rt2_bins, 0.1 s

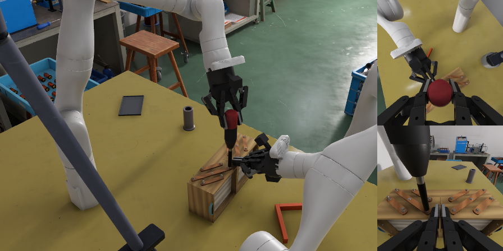R 388 -31 144, -13 92 -36, 99 14 0, 4. L 360 -12 310, -20 -46 -87, -91 40 0, 35. Camera -348 -544 945, 57 56 -60, 68 -73 -4

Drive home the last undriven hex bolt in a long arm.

0 128 128 128 128 128 128 234 128 128 126 128 128 128 194
